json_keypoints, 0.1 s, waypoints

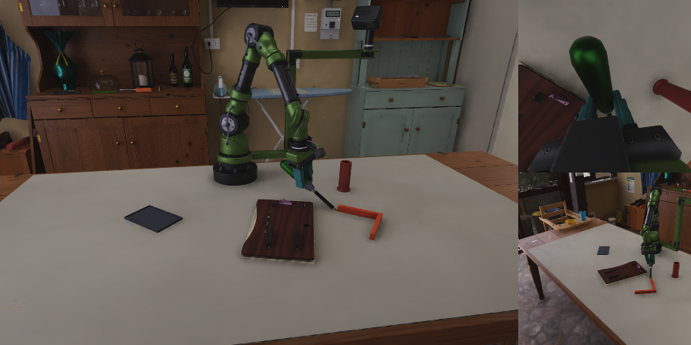R 236 207 67, -11 16 -98, -57 80 19, 33. Camera 1257 -93 507, -92 14 -36, 15 99 0
{"arm": {"points": [250.0, 188.1, 185.0, 251.4, 185.9, 62.2, 221.2, 228.0, 72.4]}}

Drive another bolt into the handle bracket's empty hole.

{"arm": {"points": [255.3, 182.6, 187.5, 243.3, 195.4, 68.4, 231.9, 211.2, 72.9]}}
